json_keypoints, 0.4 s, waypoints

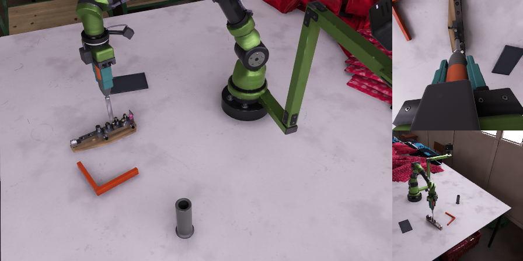R 455 -20 217, 2 -1 -100, 27 -96 2, 35. Camera 510 875 858, -25 -67 -70, -93 35 -1
{"arm": {"points": [451.7, -18.7, 337.3, 447.2, 6.5, 216.9, 462.0, -46.4, 217.8]}}

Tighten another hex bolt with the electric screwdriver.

{"arm": {"points": [446.8, -16.2, 333.7, 447.4, -8.0, 213.5, 452.6, -27.3, 213.9]}}
